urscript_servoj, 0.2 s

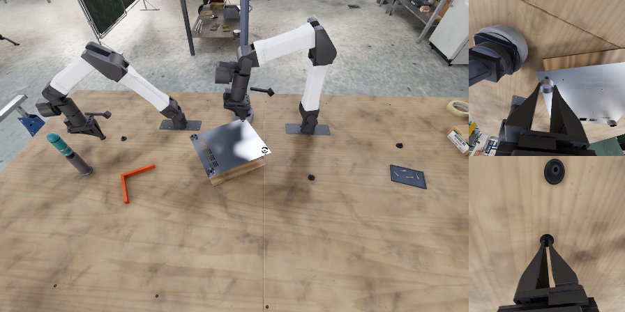R joints -74 33 85 62 88 -1, 164 -647 20, 3 2 -100, 96 29 3, 7. L joints 80 3 102 62 89 -1, 108 9 113, 3 -21 -98, 99 15 -1, 25. Camera 806 51 719, -62 -8 -78, -8 100 -4
servoj([-1.2940, 0.5768, 1.4857, 1.0879, 1.5377, -0.0162]) # right
rq_move(230) # right
servoj([1.4040, 0.0585, 1.7832, 1.0907, 1.5613, -0.0118]) # left
rq_move(171) # left

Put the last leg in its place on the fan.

rq_move(246) # right
servoj([1.4059, 0.0601, 1.8097, 1.0660, 1.5614, -0.0118]) # left
rq_move(179) # left
